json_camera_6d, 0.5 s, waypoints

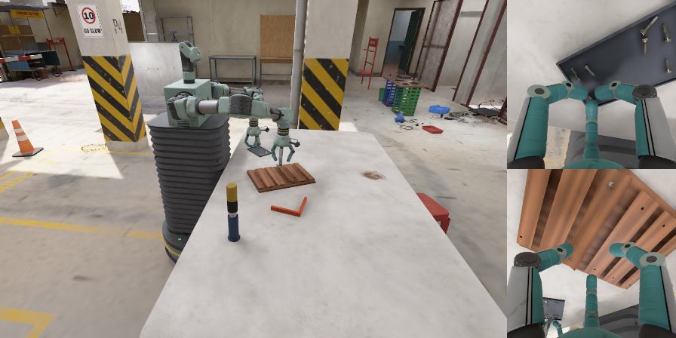R 149 -45 1398, 0 89 46, -95 14 -27, 60, tips 0 -38 147, 32 19 146, -33 19 147. L 2 -145 1743, 0 88 47, 62 37 -69, 12, tips 0 14 133, 12 -7 133, -12 -7 133. Base. Camera 702, 0 -88 -47
{"right": {"position": [0.149, -0.045, 1.398], "rotation": [0.308, 0.438, -0.845, -0.952, 0.142, -0.273], "gripper": 0.060, "thumb": [0.000, -0.038, 0.147], "index": [0.032, 0.019, 0.146], "middle": [-0.033, 0.019, 0.147]}, "left": {"position": [0.002, -0.145, 1.743], "rotation": [0.785, -0.289, 0.548, 0.620, 0.365, -0.695], "gripper": 0.012, "thumb": [0.000, 0.014, 0.133], "index": [0.012, -0.007, 0.133], "middle": [-0.012, -0.007, 0.133]}, "base": [0.000, 0.000, 0.000]}

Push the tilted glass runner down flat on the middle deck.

{"right": {"position": [0.139, -0.025, 1.376], "rotation": [0.309, 0.440, -0.843, -0.943, 0.026, -0.332], "gripper": 0.085, "thumb": [0.000, -0.050, 0.147], "index": [0.043, 0.025, 0.146], "middle": [-0.043, 0.025, 0.147]}, "left": {"position": [0.002, -0.145, 1.743], "rotation": [0.785, -0.289, 0.548, 0.619, 0.365, -0.695], "gripper": 0.012, "thumb": [0.000, 0.013, 0.132], "index": [0.012, -0.008, 0.132], "middle": [-0.012, -0.007, 0.133]}, "base": [0.000, -0.001, 0.000]}
